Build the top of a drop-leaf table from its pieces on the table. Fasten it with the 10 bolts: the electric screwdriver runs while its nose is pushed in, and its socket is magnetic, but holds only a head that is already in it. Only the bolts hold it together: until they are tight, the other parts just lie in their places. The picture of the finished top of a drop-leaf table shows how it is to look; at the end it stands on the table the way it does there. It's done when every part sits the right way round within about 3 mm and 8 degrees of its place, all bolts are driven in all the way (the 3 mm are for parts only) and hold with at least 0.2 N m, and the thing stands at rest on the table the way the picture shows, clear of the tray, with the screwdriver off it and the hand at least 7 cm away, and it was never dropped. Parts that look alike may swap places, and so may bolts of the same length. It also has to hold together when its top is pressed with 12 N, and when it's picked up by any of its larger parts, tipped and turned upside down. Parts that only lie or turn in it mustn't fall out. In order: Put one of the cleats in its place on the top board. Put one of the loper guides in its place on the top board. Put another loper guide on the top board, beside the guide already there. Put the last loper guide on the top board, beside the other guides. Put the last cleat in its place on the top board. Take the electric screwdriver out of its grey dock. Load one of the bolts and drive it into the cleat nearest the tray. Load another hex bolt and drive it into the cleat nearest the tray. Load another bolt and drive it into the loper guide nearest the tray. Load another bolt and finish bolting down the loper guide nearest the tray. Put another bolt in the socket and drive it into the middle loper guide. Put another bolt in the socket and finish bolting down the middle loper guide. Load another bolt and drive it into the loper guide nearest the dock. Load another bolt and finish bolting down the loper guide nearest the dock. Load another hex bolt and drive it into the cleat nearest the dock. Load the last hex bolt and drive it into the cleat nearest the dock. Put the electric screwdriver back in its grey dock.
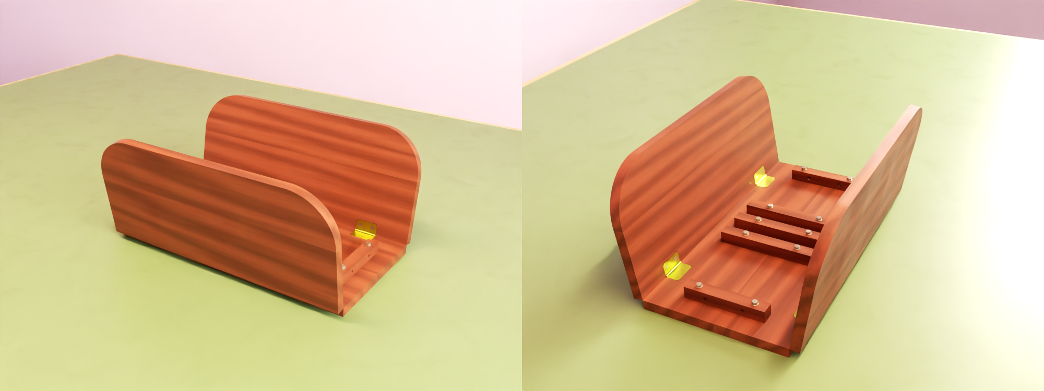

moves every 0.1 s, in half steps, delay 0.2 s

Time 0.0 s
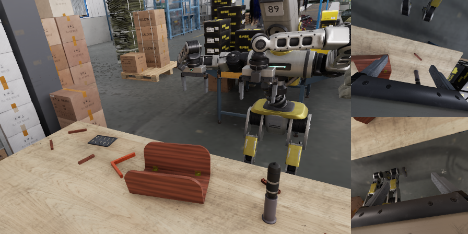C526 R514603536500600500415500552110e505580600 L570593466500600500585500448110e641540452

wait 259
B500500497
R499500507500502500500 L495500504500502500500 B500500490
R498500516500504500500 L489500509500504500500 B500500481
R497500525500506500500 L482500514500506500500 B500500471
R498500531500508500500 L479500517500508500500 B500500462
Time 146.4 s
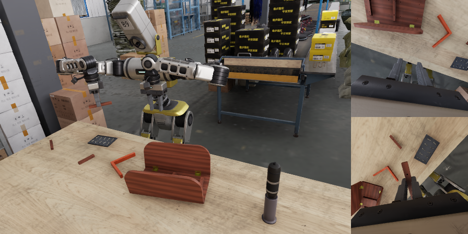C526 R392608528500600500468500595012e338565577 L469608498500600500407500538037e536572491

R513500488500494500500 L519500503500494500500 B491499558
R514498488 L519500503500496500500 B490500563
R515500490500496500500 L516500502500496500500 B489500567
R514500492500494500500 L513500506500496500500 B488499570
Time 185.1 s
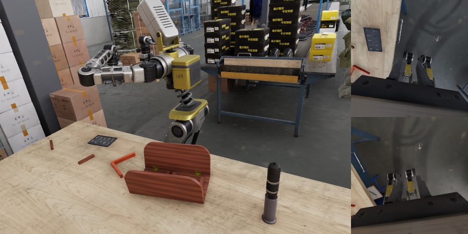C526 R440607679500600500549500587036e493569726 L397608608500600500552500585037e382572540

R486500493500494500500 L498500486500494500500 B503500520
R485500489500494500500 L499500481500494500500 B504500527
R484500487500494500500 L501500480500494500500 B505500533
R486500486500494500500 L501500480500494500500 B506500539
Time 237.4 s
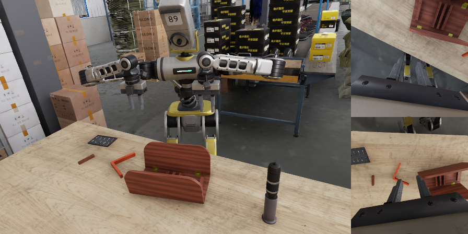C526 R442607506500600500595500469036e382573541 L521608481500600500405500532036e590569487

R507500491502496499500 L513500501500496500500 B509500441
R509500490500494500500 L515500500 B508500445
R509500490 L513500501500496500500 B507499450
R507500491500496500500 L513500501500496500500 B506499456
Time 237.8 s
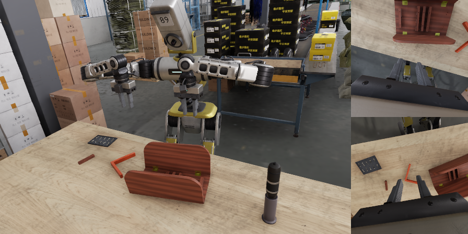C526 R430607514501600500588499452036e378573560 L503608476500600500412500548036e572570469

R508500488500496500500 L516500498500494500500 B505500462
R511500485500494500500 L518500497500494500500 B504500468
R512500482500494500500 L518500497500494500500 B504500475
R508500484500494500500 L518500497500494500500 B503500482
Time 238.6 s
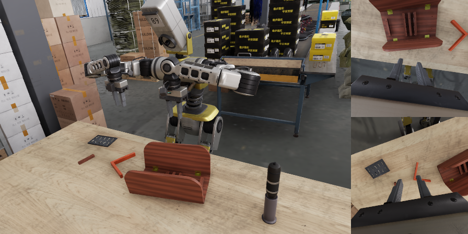C526 R421607521501600500582499442036e377572574 L489608474500600500418500558036e556570455

R505500491 L510500498
R502500495500498500500 L504500500
hold
R500500500
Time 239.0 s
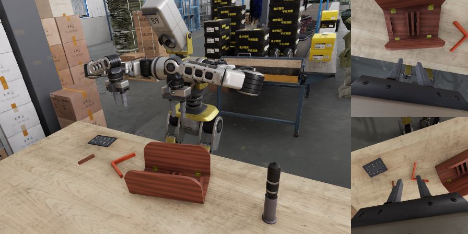C526 R423607518501600500583500444036e378572571 L492607474500600499417500555036e559570455

hold
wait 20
R499502498
R493518492500498500500e500500504
R483538485500496500500e499500507
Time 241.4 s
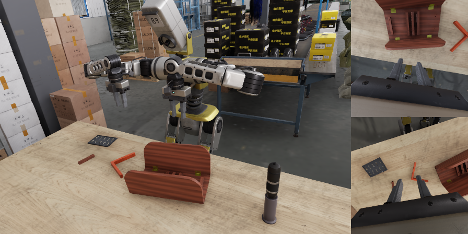C526 R423608518501600500583500445036e378572571 L492607474500600499417500556036e560571455

R474556478500496500500
R470572473500494500500
R466580470500494500500
R466576469498494501500
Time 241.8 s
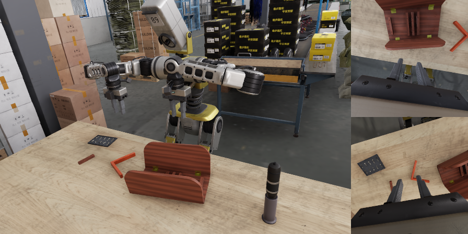C526 R418619513501600501585500448036e377576572 L492607474500600499417500556036e560570455

R464576469498492501500
R464578469498492501500
R466580469498494501500
R468578468498494501500
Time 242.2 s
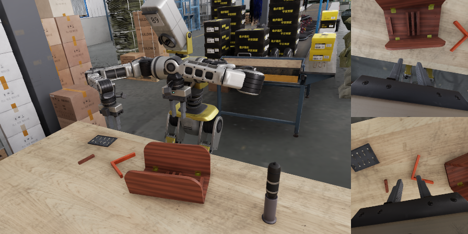C526 R411634507501600501588500452036e377582571 L492607474500600499417500556036e560570455

R466578469500492500500
R466578469500492500500
R466576469498494501500
R468572470498494501500
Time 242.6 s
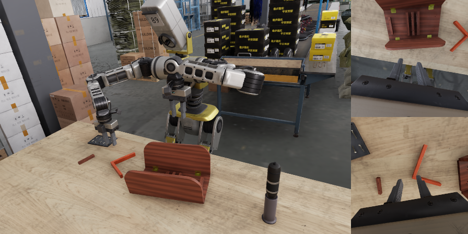C526 R403652500501600501590500457036e379589568 L492607474500600499417500556036e560570455

R475558476
R482542482498496501500
R490522491
R497506497
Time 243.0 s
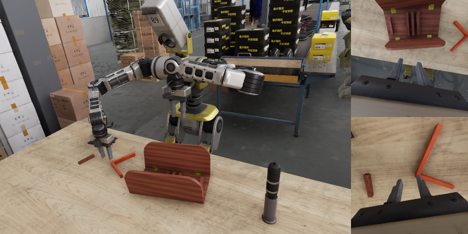C526 R397666494501600500592499460036e382595564 L492607474500600499417500556036e560570455

hold
hold
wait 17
R491500506500504500500
R477498518500510500500
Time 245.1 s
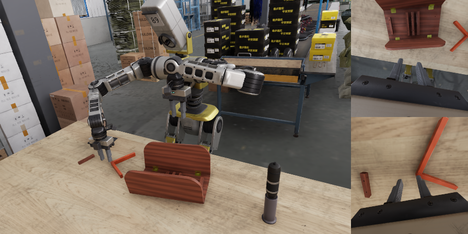C526 R396668494501600500592499461036e382597563 L492607474500600499417500556036e560570455

R462498533500516500500
R448496543500522500500
R441496546500524500500
R439496546500524500500
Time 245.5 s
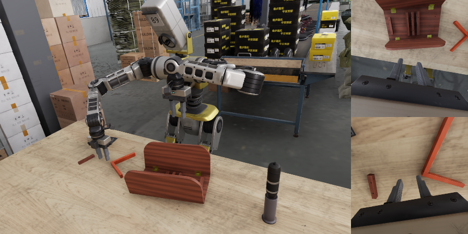C526 R392668497500600500589500455036e381596567 L492607474500600500417500556036e560570455

R440498548500524500500
R440500548501524502500
R449508540501522502500
R469522524500514500500
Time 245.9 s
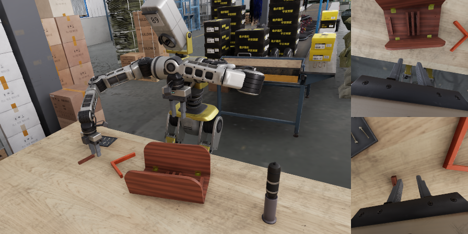C526 R378667508500600499579499439036e378594578 L492607474500600500417500556036e560570455

R485532510502506499500
R495532504
R499526503500500500500
hold
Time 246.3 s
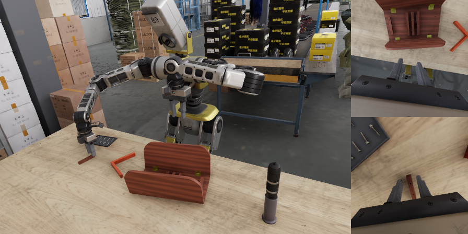C526 R371671514500600500572500431036e378595582 L492607474500600500417500556036e560570455

hold
R502500499500500500464
hold
R500500500
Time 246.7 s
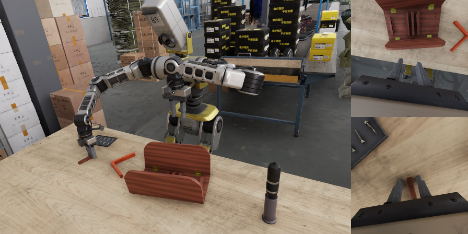C526 R370674514500600500572500430036e378596582 L492607474500600499417500556036e560570455

hold
hold
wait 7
R500488500 L489504505502500504500
R502466499 L469510515506500510500
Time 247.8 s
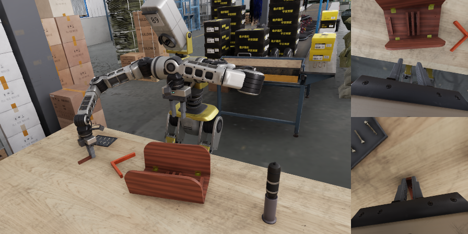C526 R370674514500600500572500430013e378596582 L492607474500600499417500556036e560570455

R516448498496498495500 L450516525511498517500
R540440497493496488500 L436522528513498523500
R563442496488494481500 L430524530514498524500
R583448492483492474500 L429524533516498524500
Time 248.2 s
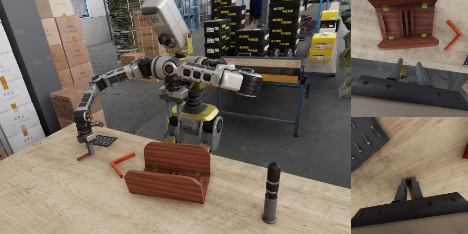C526 R372668514502600499572498431013e377594584 L486609477493600504417492555036e557572455

R593454490482490473500 L429524533514498524500
R593456490482490471500e498490522 L428524531515498526500
R593456490480490471500 L428522531515500526500
R596454491480490471500 L428520531516498524500
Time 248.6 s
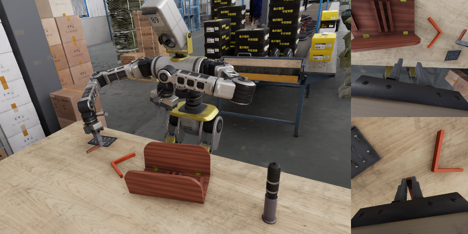C526 R389656512518598488574478437013e377591590 L471615484475596515419471552036e551578454

R596452491480492471500 L427520534516498524500
R594452492480492471500 L429522533515498526500
R594452492478492472500 L430522530515498526500e474536506
R594452492477492475500 L430522530514498524500
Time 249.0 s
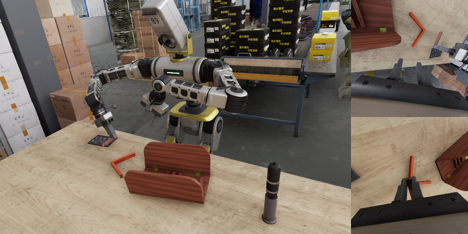C526 R410646511539589476571454447013e377590595 L455620491458587526426451546036e544587454

R581458493480492478500 L438520527513500523500
R561468495486494482500 L451516522512500519500
R538480498491498489500 L468510511507498512500
L486504503
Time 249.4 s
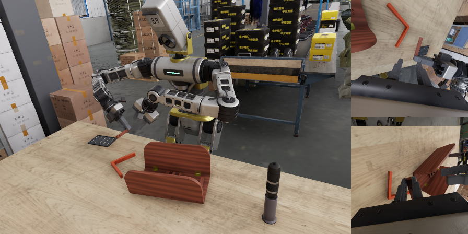C526 R429636509556575466564434460013e377591597 L440624497444575534436434539036e538595455

R502498499
hold
L500500500
hold
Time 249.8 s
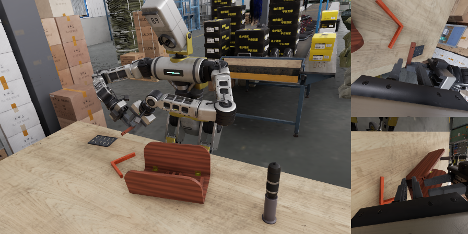C526 R434633509560571463560429463013e377591597 L436626499439571536439429537036e536598456

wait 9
L494506502
L486516508
L480524510
L479524511
L480522510
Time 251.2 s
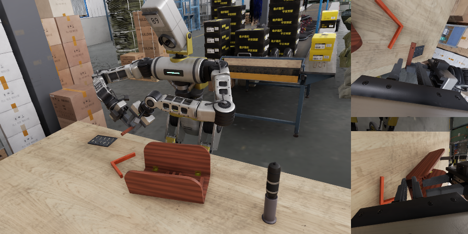C526 R434633509560571463561430463013e377591597 L434627500439571536439429537036e535599457

L485518510
L490512508
hold
hold
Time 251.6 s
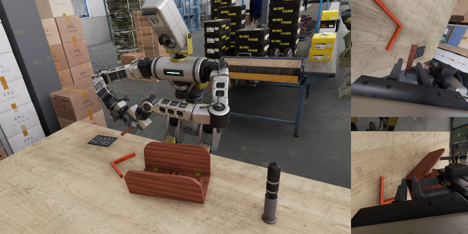C526 R434633509560571463561430463013e377591597 L430632502439571536439429537036e531602458

L500500500500500500465
hold
hold
hold
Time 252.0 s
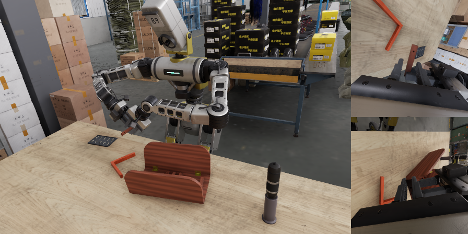C526 R434633509560571463561430463013e377591597 L429633502439571536439429537018e530602458

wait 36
R500500500500498500523
hold
hold
hold
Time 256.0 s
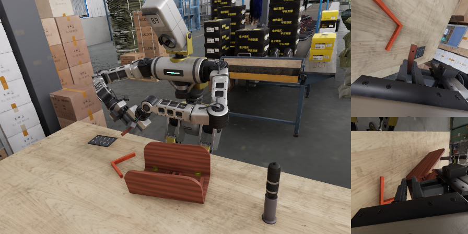C526 R434633509560571464561430463027e377591597 L429633502439571536439429537012e530602458

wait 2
R497494503
R485480510
R469468519
R456460529503500503500
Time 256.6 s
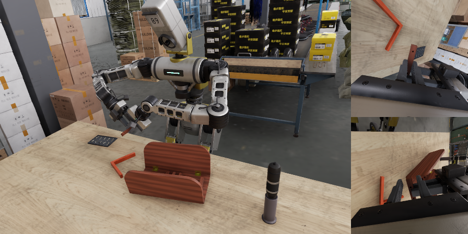C526 R433632509561571464561430464036e377591597 L429633502439571536439429537012e530602458

R444462538507500512500 L503500490500500496500
R433478549513500523500 L512502467496496484500
R426492556519500531500 L524502441489492472500
R423500559524500538500 L532502420484490461500
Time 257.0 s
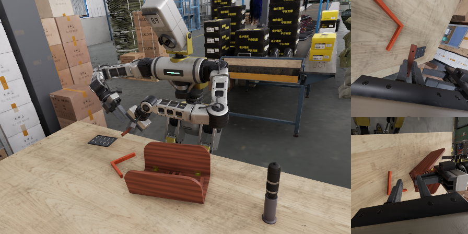C526 R421624518554578468567437460036e378585607 L431633499443574535436433537012e530600458

R422504562525500540500 L538500407483486453500
R420504565525500540500 L540500402480486452500
R420502565525500540500 L542498401479486453500
R423500559525500540500 L542498401477484453500
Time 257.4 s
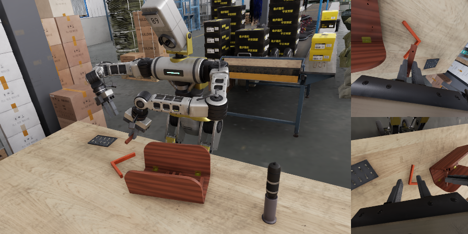C526 R406624530532593480579462452036e379582611 L437633483463590522417458536012e528592456

R429500553522500534500 L538496411477484460500
R444500542518500527500 L530496430481488469500
R464500529510500520500 L520496453487492477500
R484500513 L508498477
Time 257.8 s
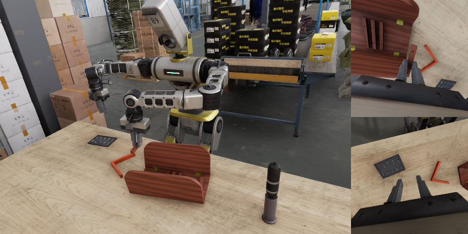C526 R390624542506600497585493448036e381580615 L446632463493600504405492530012e523582456

hold
L500500500
hold
hold
hold
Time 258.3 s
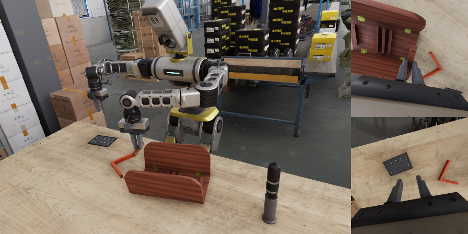C526 R386624545500600499586499448036e381580616 L448632458500600500404500528012e520579457

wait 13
L500508500
L500528500
L501552502
L501570502
L500580500
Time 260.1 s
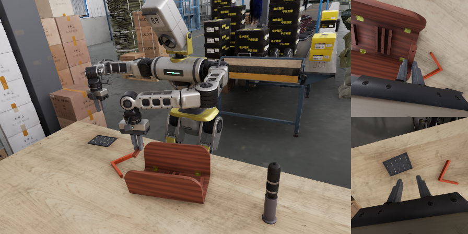C526 R387624545500600499586499448036e381580616 L448635458500600500404500528012e520581457

L500584500
L500582500
L500576500
L501568502
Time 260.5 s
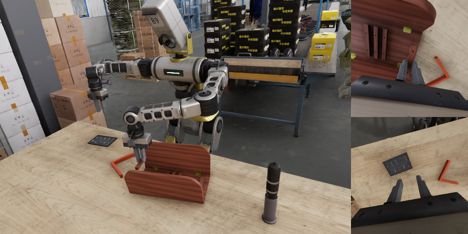C526 R387624545500600499586499448036e381580616 L448654458500600500404500528012e519591459

L501554502
L500538500
L500518500500502500500
hold
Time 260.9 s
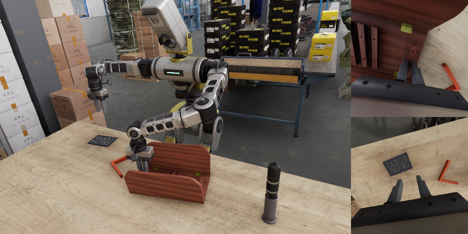C526 R387624545500600499586499448036e381580616 L448666459500600500404500528012e519596460

hold
hold
hold
hold
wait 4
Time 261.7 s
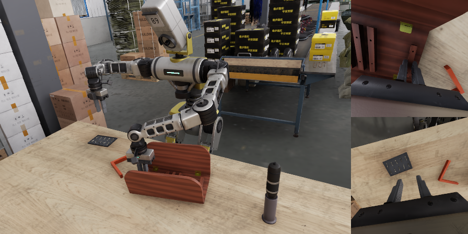C526 R387624545500600499586499448036e381580616 L448669459500600500404500529012e518598460

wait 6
L497504499
L497510499500498500500
hold
hold
L500500500
hold
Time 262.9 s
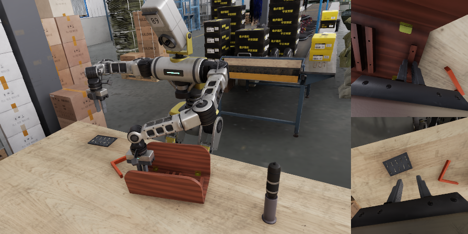C526 R387624545500600499586499448036e381580616 L448670459500600500404500528012e518598461

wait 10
L500504500
L500512500
L500512500
L500508500
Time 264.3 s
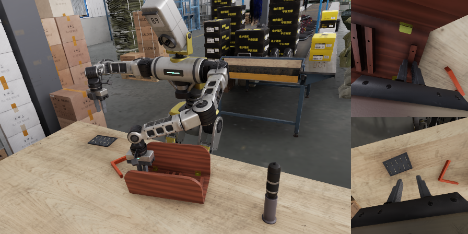C526 R387624545500600499586499448036e381580616 L448671459500600500404500528012e518598461

hold
R500500500502500499500
hold
hold
hold
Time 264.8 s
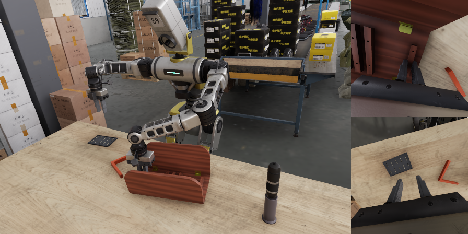C526 R387624545500600500586500448036e381580616 L448671458500600500404500528012e518599461

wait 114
R503500492499500498500 L500504500
R517502474494496490500 L500490500
R532504452488494481500 L500470500
R549502435482492473500e490502470 L500442500
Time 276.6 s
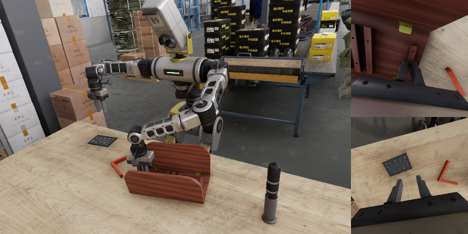C526 R388624542504600498586496449036e381580614 L448670459500600500404500528012e518598461

R562502423478492466500 L498422501
R563504416475492465500 L500408500
R562504414473490466500e489516457 L502404499
R564500414473490466500 L499400498
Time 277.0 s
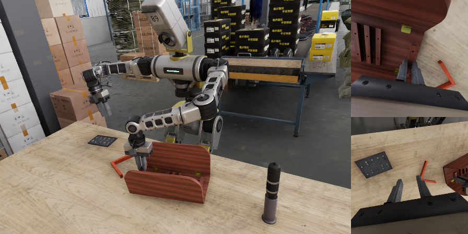C526 R399624529524596486585472456036e379581608 L447657459500600500404500528012e519592459

R563498416473492466500 L502406499
R563498416473492466500 L500424500
R561498415471494466500 L501452502
R561498415471494466500 L500478500
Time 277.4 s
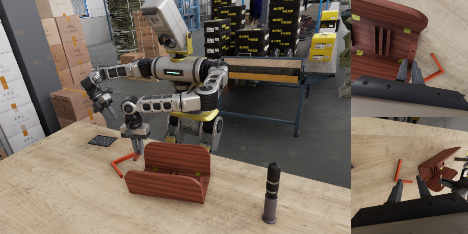C526 R413625510549582471577444470036e377586598 L448636458499600500404500528012e520583457

R560498420470494469500 L500494500
R560500420470494469500
R554498426473496470500
R543498442478498477500
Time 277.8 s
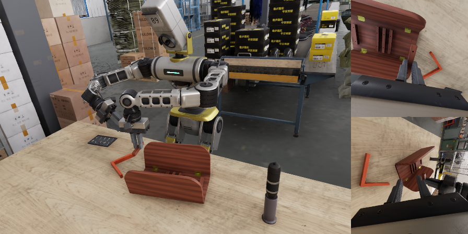C526 R426624492569560459561422488036e377594587 L448631458500600500404500528012e520580457

R529498460485498484500
R514500481493500492500e503508486
Le500492500
Re499498503
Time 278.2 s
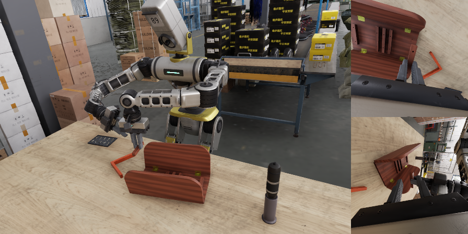C526 R434624480578543454548412501036e381603578 L448632458500600500404500528012e520580457

hold
hold
hold
R500500500
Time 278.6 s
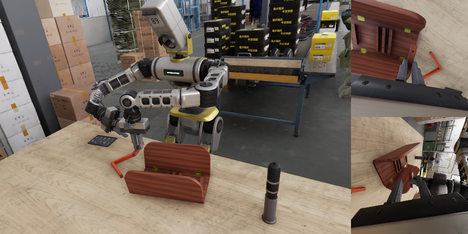C526 R434624480578542453548412501036e380603578 L448632458500600500404500528012e520580457

hold
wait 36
L500500500500506500500
L500500500500520500500
L499500498500538500500
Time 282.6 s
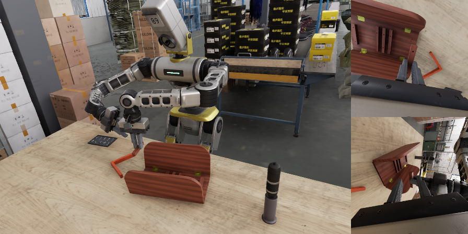C526 R434624480578542453548412501036e380603577 L448632458500600500404500528012e520579457

L499500498500558500500
L499500498500570500500
L499500498500574500500
L499500498500574500500
